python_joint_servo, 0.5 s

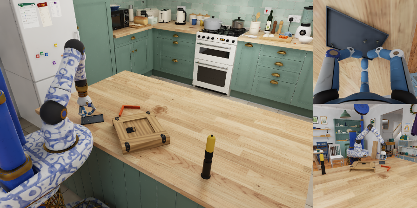R joints -22 46 20 107 -28 32 -73, 415 276 37, 0 0 -100, -68 73 0, 14, tips 0 -15 132, 13 8 132, -13 7 132. Torso joints 533. Base. Camera -385 -884 868, 71 51 -49, 58 -81 0
arm.servo_j([-0.385, 0.795, 0.351, 1.866, -0.480, 0.566, -1.271])
arm.gripper.move(0.014)
arm.move_thumb(0.000, -0.015, 0.132)
arm.move_index(0.013, 0.008, 0.132)
arm.move_middle(-0.013, 0.007, 0.132)
torso.move(0.533)
base.move(0.000, 0.000, 0.000)

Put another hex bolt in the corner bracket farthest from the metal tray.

arm.servo_j([-0.273, 0.928, 0.444, 1.699, -0.386, 0.812, -1.433])
arm.move_middle(-0.014, 0.008, 0.132)
